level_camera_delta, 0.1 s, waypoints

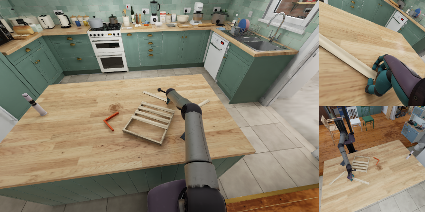R 87 791 844, -15 99 7, 40 0 92, 17, tips 17 24 107, 18 67 107, 7 45 63, -10 43 56, -22 42 51. Base. Camera 789, 0 71 70, 100 0 0

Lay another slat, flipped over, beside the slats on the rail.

R569500481500488500486t500507497i500492498m500500500r499501500l501498501 B500500500
